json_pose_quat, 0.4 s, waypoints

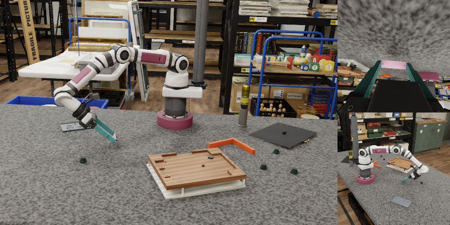R 301 -240 49, -17 71 -68, -97 -23 0, 64. Camera 1596 27 608, -94 -3 -33, -5 100 4
{"arm": {"position": [0.301, -0.240, 0.049], "rotation": [0.249, -0.720, 0.567, 0.313], "gripper": 0.064}}

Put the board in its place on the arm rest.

{"arm": {"position": [0.363, -0.187, 0.073], "rotation": [0.181, -0.764, 0.582, 0.211], "gripper": 0.057}}
